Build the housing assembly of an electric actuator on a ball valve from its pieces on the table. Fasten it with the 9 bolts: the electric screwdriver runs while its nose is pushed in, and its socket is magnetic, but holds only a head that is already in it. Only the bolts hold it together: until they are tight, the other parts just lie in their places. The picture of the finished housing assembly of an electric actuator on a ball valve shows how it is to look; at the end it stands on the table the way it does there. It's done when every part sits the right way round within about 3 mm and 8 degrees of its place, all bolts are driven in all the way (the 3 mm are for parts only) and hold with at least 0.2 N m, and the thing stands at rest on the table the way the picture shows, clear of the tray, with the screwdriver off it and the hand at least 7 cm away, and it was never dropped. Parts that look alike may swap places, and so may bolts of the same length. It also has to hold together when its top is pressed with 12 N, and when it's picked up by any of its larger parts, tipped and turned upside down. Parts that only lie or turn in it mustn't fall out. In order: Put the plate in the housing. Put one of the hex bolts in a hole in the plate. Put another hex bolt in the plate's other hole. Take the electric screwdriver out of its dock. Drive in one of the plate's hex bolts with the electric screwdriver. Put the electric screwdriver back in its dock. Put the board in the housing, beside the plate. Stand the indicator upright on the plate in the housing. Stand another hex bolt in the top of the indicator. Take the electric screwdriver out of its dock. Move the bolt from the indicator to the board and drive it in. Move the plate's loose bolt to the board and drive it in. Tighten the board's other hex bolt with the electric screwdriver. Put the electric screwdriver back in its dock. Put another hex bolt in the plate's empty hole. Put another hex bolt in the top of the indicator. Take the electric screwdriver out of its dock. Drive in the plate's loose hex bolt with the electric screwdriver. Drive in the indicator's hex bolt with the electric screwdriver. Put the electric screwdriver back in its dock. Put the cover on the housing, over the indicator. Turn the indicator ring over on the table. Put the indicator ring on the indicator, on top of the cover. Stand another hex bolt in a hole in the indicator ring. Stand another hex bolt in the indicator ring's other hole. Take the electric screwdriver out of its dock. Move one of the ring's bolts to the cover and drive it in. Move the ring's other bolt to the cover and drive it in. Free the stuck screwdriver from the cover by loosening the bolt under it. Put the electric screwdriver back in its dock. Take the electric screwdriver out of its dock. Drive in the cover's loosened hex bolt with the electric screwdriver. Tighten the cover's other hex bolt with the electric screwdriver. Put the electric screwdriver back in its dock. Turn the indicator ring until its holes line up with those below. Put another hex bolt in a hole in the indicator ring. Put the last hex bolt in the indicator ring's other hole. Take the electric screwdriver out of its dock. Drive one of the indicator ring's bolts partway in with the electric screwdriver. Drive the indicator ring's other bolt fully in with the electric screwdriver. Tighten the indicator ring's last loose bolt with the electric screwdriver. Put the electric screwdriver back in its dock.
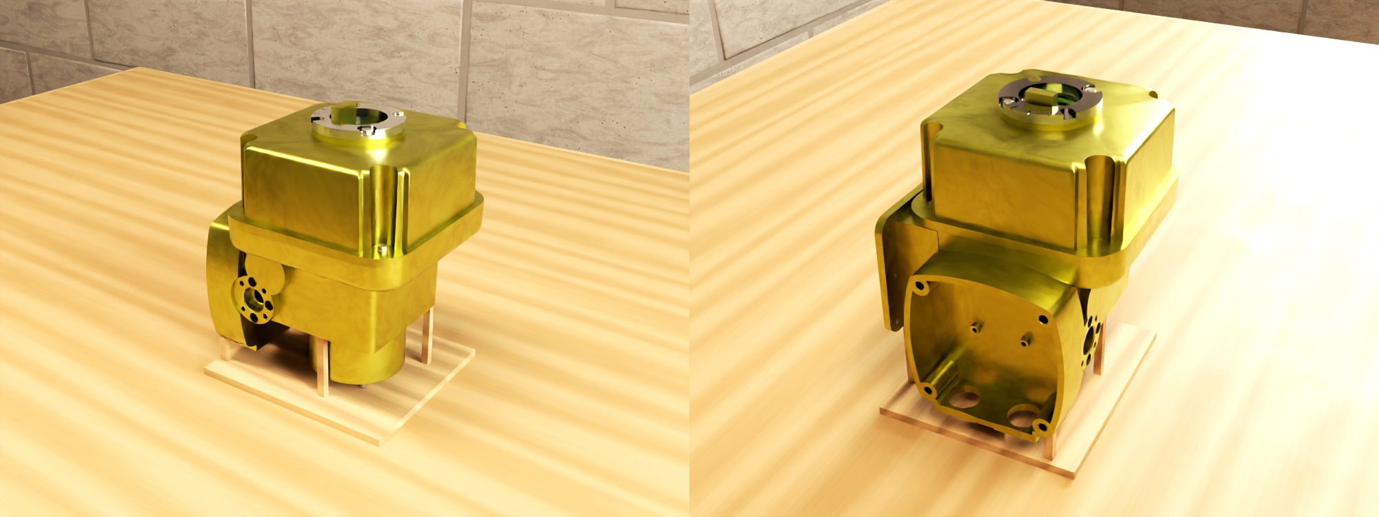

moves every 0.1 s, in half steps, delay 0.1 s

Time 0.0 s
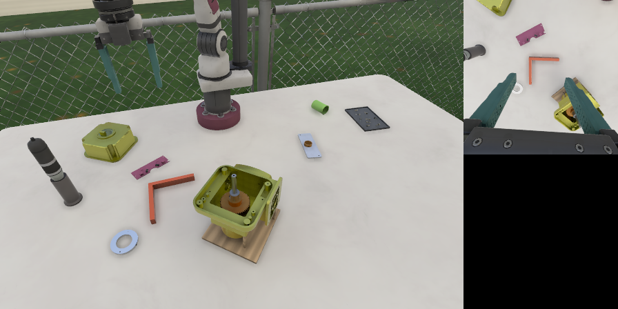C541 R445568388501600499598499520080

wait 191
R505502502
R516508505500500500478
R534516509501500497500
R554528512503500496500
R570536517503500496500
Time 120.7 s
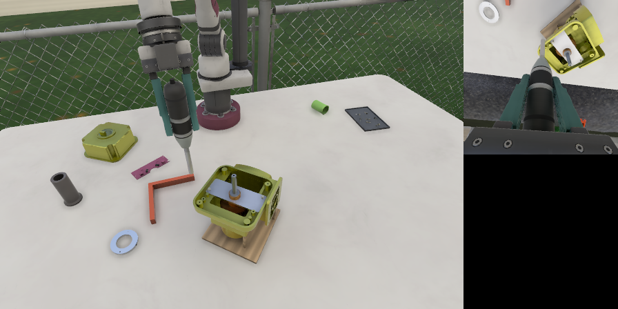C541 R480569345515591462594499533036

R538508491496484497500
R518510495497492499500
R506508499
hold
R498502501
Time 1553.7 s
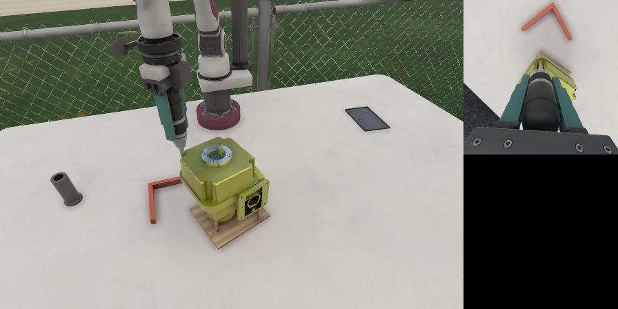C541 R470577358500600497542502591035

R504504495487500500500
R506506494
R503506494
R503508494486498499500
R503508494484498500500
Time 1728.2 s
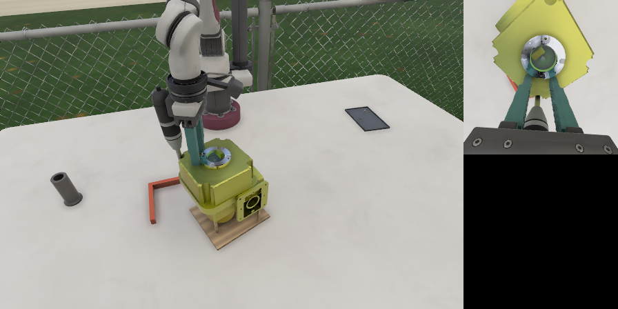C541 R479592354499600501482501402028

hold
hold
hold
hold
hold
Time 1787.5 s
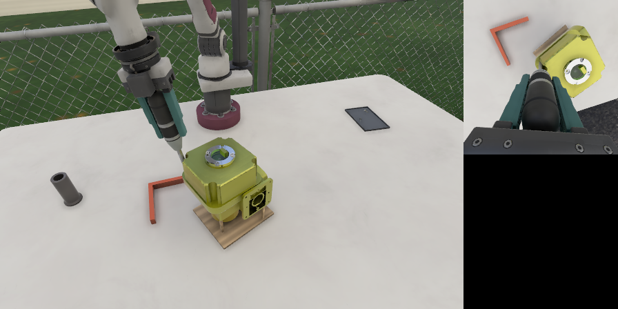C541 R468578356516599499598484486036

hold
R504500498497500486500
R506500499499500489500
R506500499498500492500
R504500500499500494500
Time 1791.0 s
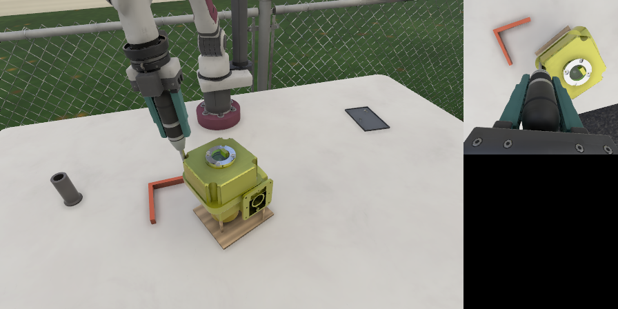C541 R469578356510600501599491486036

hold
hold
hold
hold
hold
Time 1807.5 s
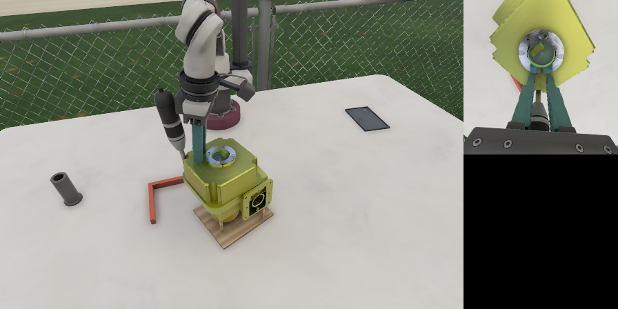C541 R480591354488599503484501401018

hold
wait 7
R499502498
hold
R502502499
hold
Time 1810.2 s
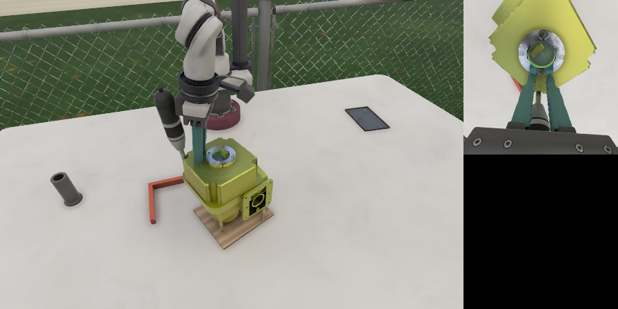C541 R480591354488599503484501401018

R503502501
R503502501499500498500
R504502500
hold
R504502500501500497500
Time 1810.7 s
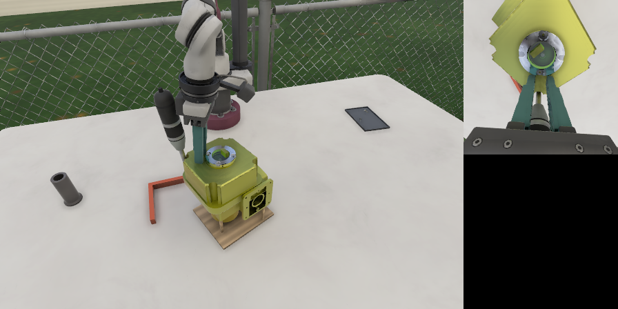C541 R480591354489599502484500401018

hold
R503502501
R504502500499500498500
hold
hold
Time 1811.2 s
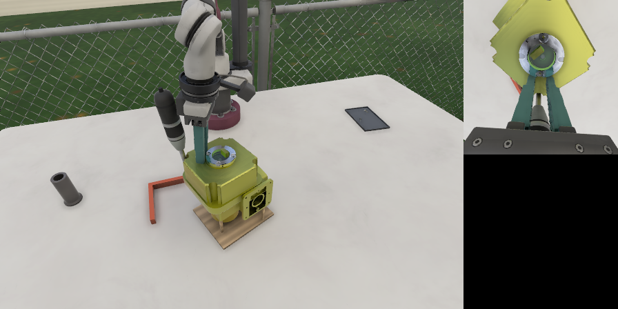C541 R481591354491600502484500401018

hold
hold
hold
hold
hold
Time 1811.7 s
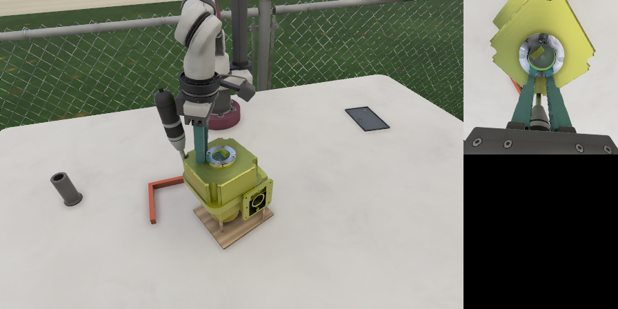C541 R481591354490600502484500401018

hold
hold
hold
hold
hold
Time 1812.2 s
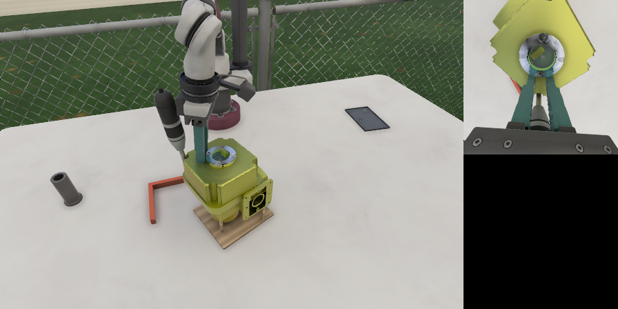C541 R481591354490600502484500401018

hold
R502504499
hold
R502506499
hold
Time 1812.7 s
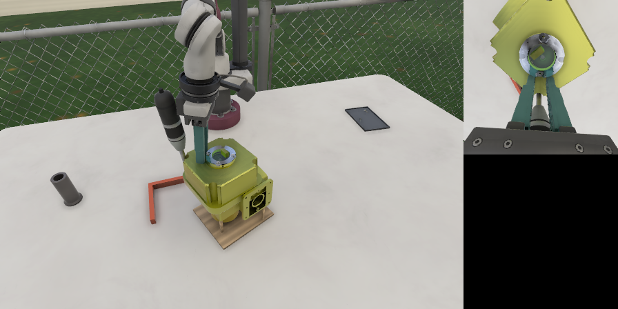C541 R481591354490600502484500401018

R502508499
hold
hold
hold
hold
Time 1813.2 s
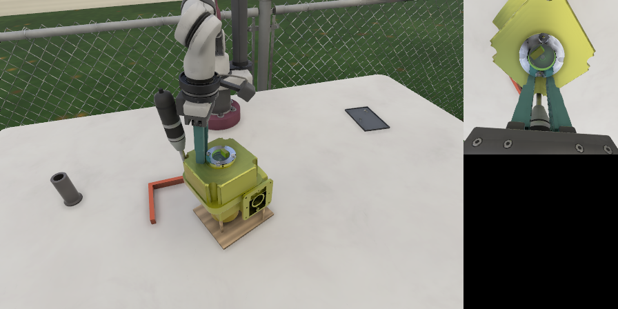C541 R481591354490600502484500401018

hold
hold
hold
hold
hold
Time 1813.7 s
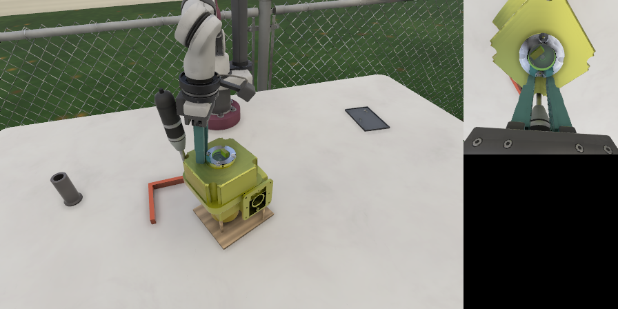C541 R481591354490600502484500401018

hold
hold
hold
hold
hold
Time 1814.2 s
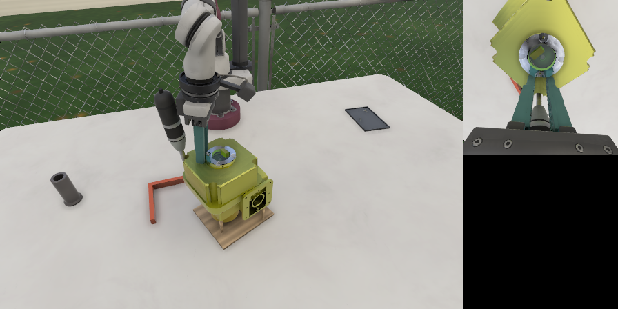C541 R481591354490600502484500401018

hold
hold
hold
hold
hold
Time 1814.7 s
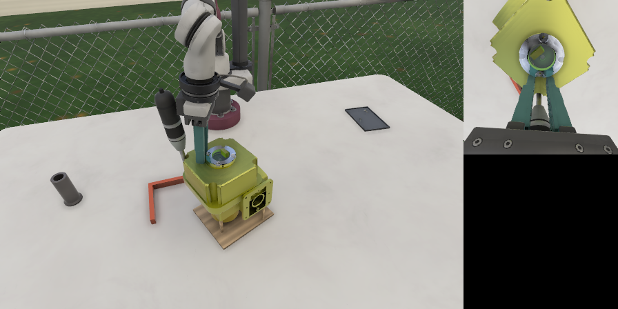C541 R481591354490600502484500401018

hold
hold
hold
hold
hold
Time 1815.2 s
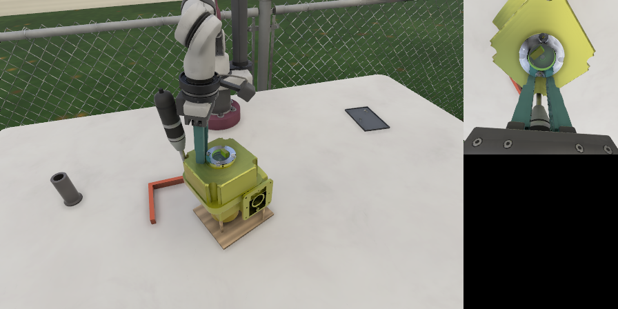C541 R481591354490600502484500401018

hold
hold
hold
hold
hold
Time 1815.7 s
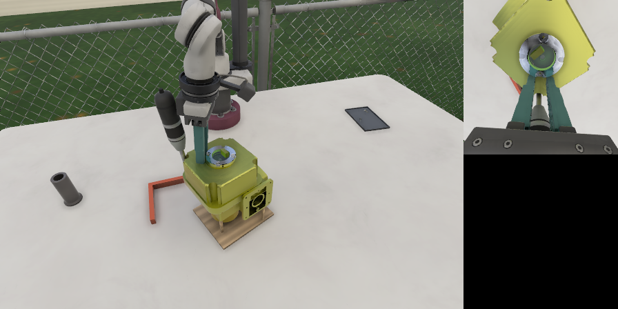C541 R481591354490600502484500401018

hold
hold
hold
hold
R503508501
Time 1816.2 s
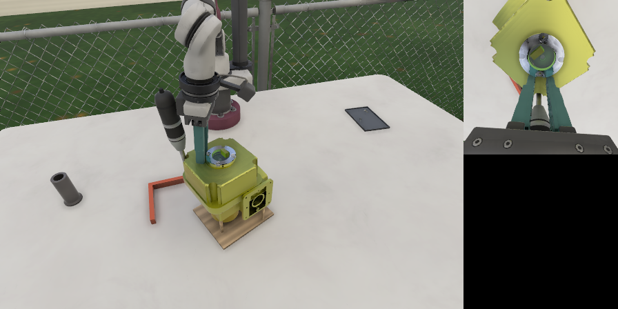C541 R481591354490600502484500401018

hold
hold
hold
hold
hold
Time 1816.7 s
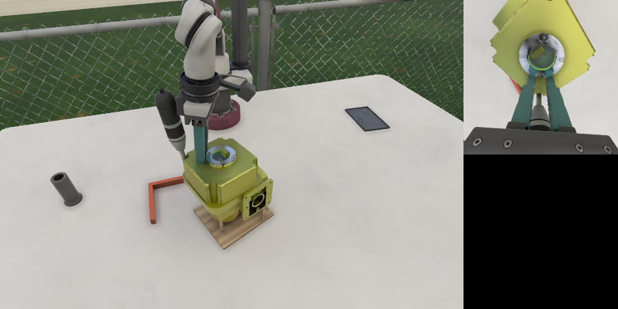C541 R481591354490600501484500401018

hold
hold
hold
hold
hold
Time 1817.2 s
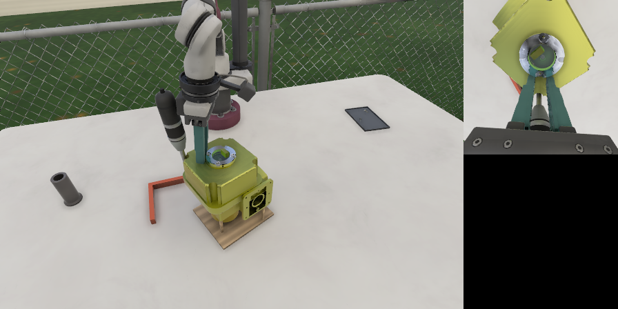C541 R481591354490600502484500401018

hold
hold
hold
hold
hold
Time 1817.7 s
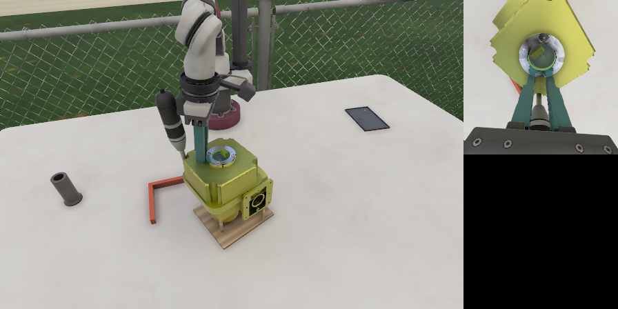C541 R481591354490600502484500401018

hold
hold
hold
hold
hold
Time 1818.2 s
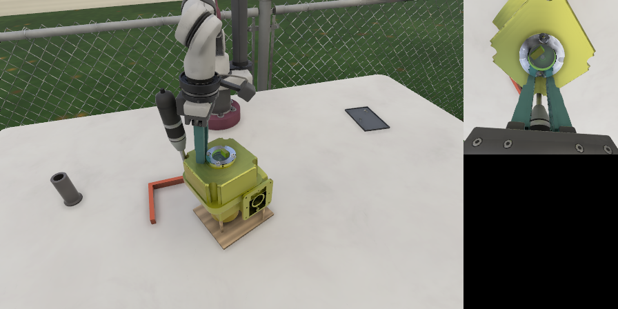C541 R481591354490600502484500401018

hold
hold
R502510499501500497500
R502510499500500496500
R502512499500500496500
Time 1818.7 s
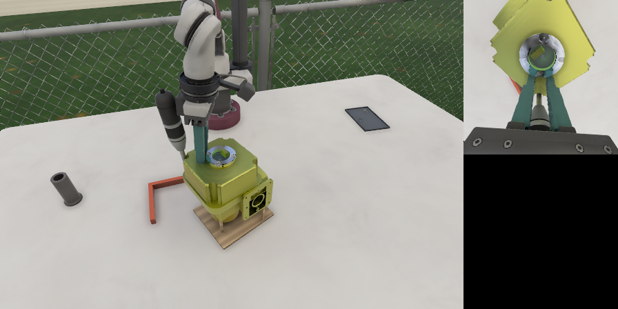C541 R481591354492600501484500401018

hold
R502514499501500497500
R502514499501500497500
hold
hold
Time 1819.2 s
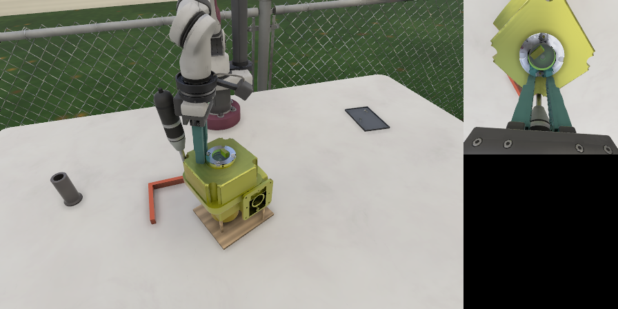C541 R481591354494600501484500401018

hold
hold
hold
hold
hold
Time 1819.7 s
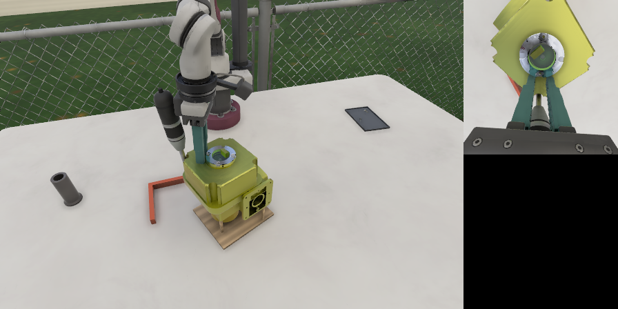C541 R481591354494600501484500401018

hold
hold
hold
hold
hold
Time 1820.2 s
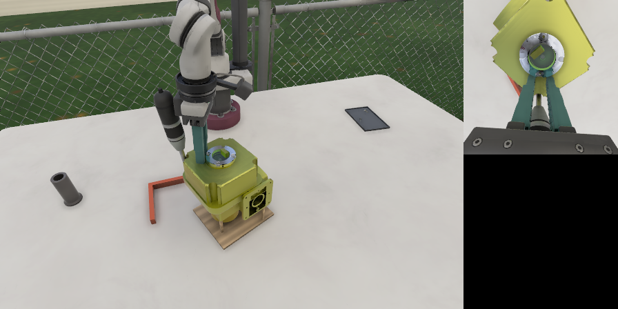C541 R481591354494600501484500401018

hold
hold
hold
hold
R503516501501500497500
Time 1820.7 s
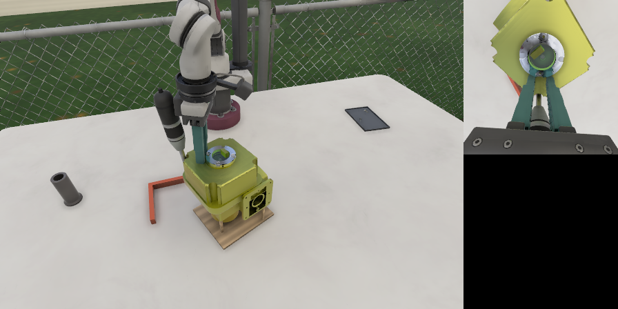C541 R481591354494600501484500401018

R503516501500500496500
R503516501500500496500
R503518501
R503518501502500495500
hold
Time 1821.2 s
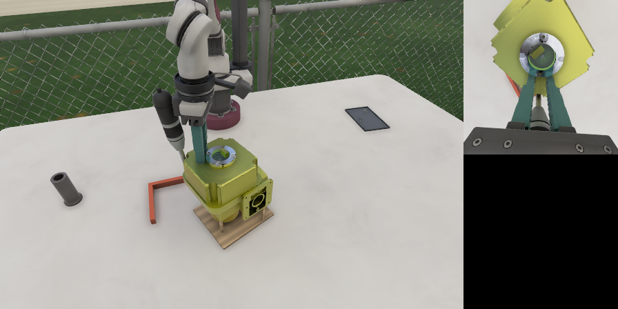C541 R481592354496600501484500401018

hold
hold
hold
hold
hold
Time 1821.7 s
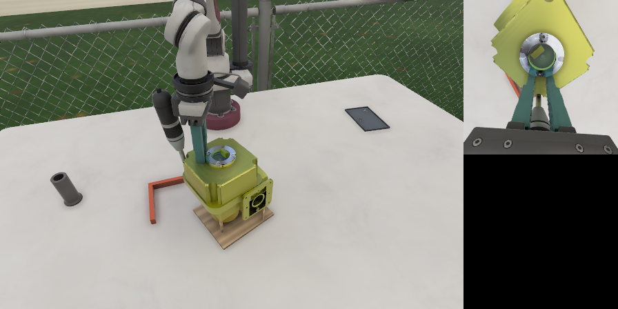C541 R481592354497600501484500401018

hold
hold
hold
hold
hold
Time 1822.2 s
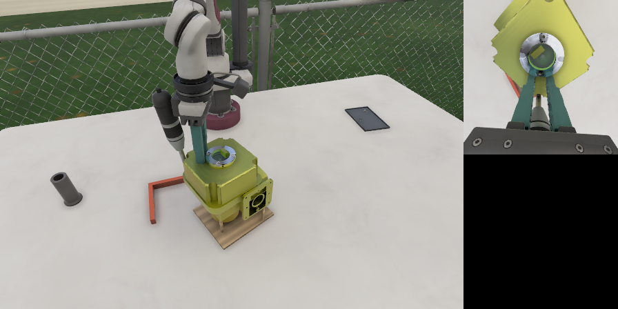C541 R481592354497600501484500401018

hold
hold
hold
hold
hold
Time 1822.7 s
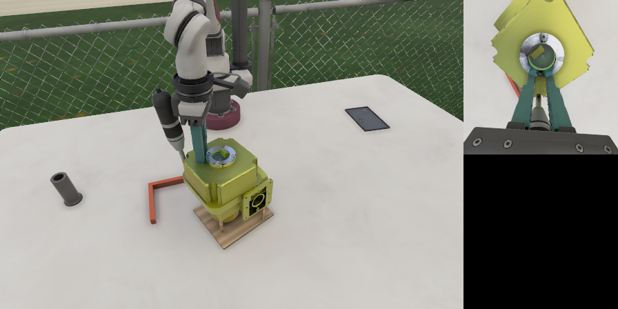C541 R481592354497600501484500401018

R503518501501500497500
R503518501500500496500
R504518500
R504518500502500495500
R504518500501500493500
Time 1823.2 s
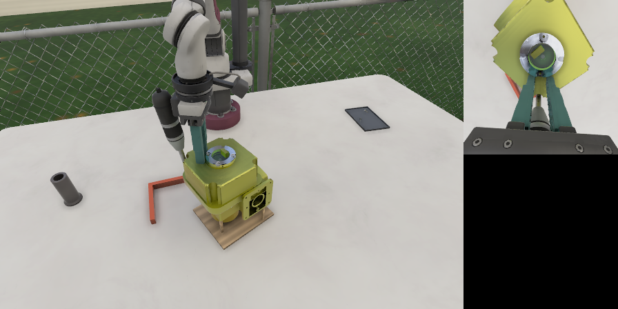C541 R481592354498600500484500401018

hold
hold
hold
hold
hold
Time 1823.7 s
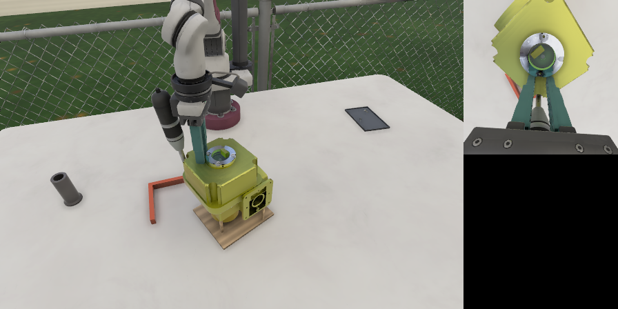C541 R481592354498600500484500401018

hold
hold
hold
hold
hold
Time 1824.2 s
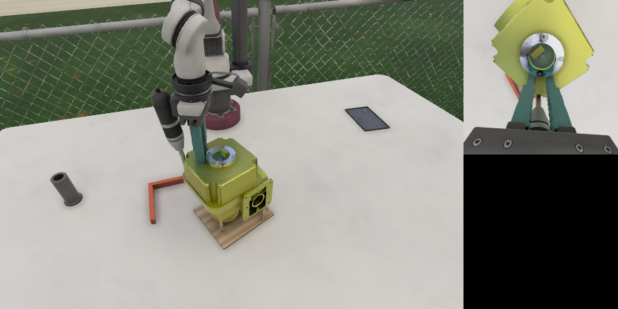C541 R481592354498600500484500401018

hold
hold
hold
hold
hold
